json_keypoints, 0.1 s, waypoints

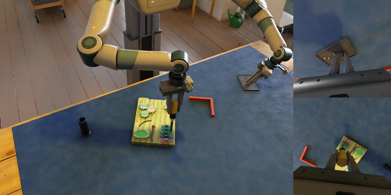R 615 -223 953, 0 0 -100, -20 -98 0, 34. L 515 401 780, -32 -27 -91, 64 -77 0, 16. Base. Camera 1206 -673 1736, -64 34 -69, 47 88 0
{"right": {"points": [615.1, -222.9, 1072.7, 620.5, -197.0, 952.5, 609.4, -249.9, 952.8]}, "left": {"points": [552.8, 433.3, 888.6, 526.2, 387.2, 779.6, 503.1, 414.7, 779.5]}, "base": [0.0, 0.0, 0.000]}

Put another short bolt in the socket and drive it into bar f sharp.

{"right": {"points": [615.5, -223.1, 1073.5, 617.0, -213.4, 953.5, 612.9, -233.3, 953.6]}, "left": {"points": [552.1, 432.9, 890.1, 525.7, 387.2, 780.8, 502.8, 414.8, 780.7]}, "base": [-0.1, -0.1, -0.001]}
